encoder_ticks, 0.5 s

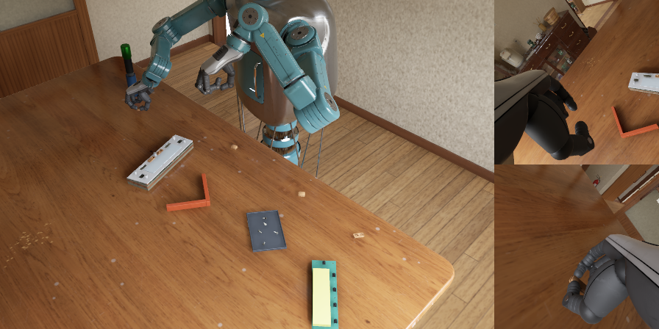R joints 63 33 -74 107 25 -109 110, 505 -198 43, 0 0 -100, 67 -74 0, 2, tips 18 35 106, 19 58 108, 6 45 63. L joints 76 65 -19 131 81 -114 50, 409 316 365, 0 0 -100, -100 0 0, 12, tips 18 -28 106, 17 -66 108, 6 -44 74. Torso joints 254. Base. Camera 850 1333 1044, -35 -68 -64, -88 47 -1
2763,2423,1207,3267,2331,813,3302,2,18,35,106,19,58,108,6,45,63,2915,2783,1830,3539,2967,755,2614,12,18,-28,106,17,-66,108,6,-44,74,254,0,0,2048

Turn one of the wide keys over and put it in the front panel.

2815,2417,1276,3260,2511,802,3355,0,19,39,104,19,55,106,6,45,63,2911,2784,1831,3541,2966,758,2614,12,18,-28,106,18,-66,108,6,-44,74,255,0,0,2048
